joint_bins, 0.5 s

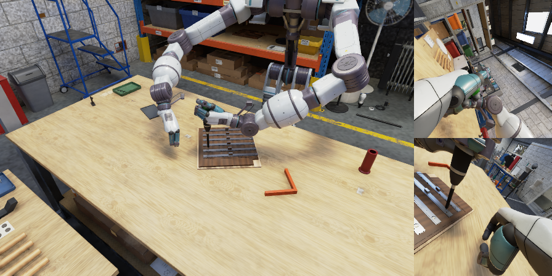R joints 67 50 -63 79 83 -46 -27, 783 -317 58, 0 0 -100, 73 69 0, 1, tips 24 43 133, 27 74 135, 8 54 92. L joints 89 19 -115 81 -104 -44 -85, 684 -230 250, -29 -93 23, -96 29 -6, 0, tips 85 -117 98, 31 -61 104, 7 -53 93. Torso joints 519. Base. Camera 1591 313 844, -70 -39 -60, -47 88 -3

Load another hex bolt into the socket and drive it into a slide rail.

128 128 128 128 128 128 128 0 128 128 128 128 128 128 128 128 128 125 125 126 122 126 124 131 0 128 128 128 128 128 128 128 128 128 128 128 128 128
